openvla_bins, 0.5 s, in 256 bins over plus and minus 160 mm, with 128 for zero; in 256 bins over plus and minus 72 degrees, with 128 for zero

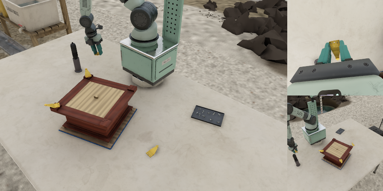R -292 -277 1468, 16 72 67, 93 11 -34, 28. Camera 1583, 0 -77 -64

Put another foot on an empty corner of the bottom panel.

169 142 56 122 112 80 0
